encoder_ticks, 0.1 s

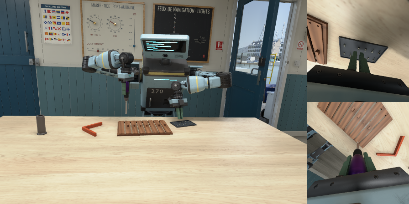R joints 151 63 -96 123 110 -99 1, 411 -284 963, -1 0 -100, 86 -50 0, 34. L joints 128 22 -102 130 68 -92 126, 410 72 802, 36 10 -93, -28 96 0, 8. Torso joints 304. Base. Camera 1620 -242 1194, -97 11 -23, 10 99 4
3766,2762,952,3448,3305,927,2063,34,3503,2294,883,3522,2826,1005,3478,8,304,0,0,2048

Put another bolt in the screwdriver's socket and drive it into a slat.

3767,2761,953,3448,3306,926,2063,0,3488,2297,868,3514,2800,1017,3468,9,304,0,0,2048
